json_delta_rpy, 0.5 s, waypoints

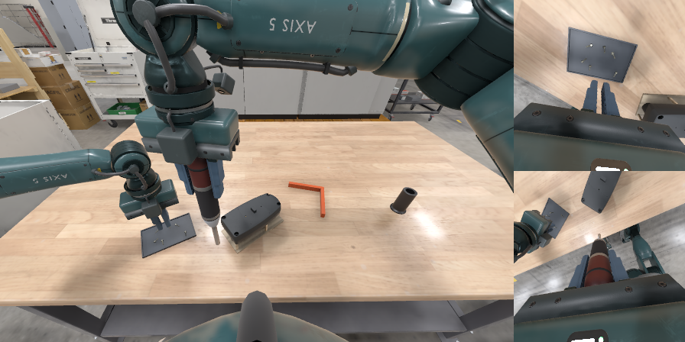R 330 82 1068, 0 0 -100, -17 -98 0, 34. L 419 250 849, 0 0 -100, 46 -89 0, 9. Base. Head 0 39. Camera 115 0 1273, 78 0 -63, 0 -100 0

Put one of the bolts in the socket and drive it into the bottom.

{"right": {"position": {"x": -0.1, "y": -0.1, "z": 1.3}, "grip": 0.00}, "left": {"position": {"x": 5.6, "y": 16.2, "z": -5.3}, "rotation": {"roll": 0.1, "pitch": -0.2, "yaw": -17.2}, "grip": 0.09}}
